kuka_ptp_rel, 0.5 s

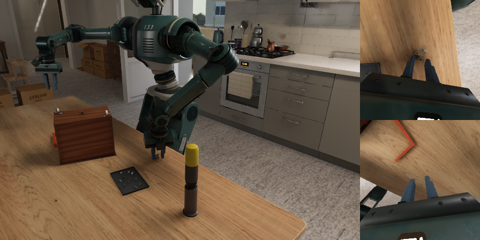R joints 89 52 -93 97 -92 86 -4, 483 -264 225, 1 -1 -100, 76 -65 1, 26. L joints 75 73 -119 105 -85 48 86, 304 338 26, -15 -28 -95, -89 46 1, 26. Torso joints 444. Base. Camera 895 1104 577, -63 -68 -38, -73 68 1

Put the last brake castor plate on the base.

L: PTP_REL {A1 -1.27, A2 -1.00, A3 -0.27, A4 -0.81, A5 -0.29, A6 -1.50, A7 0.13}
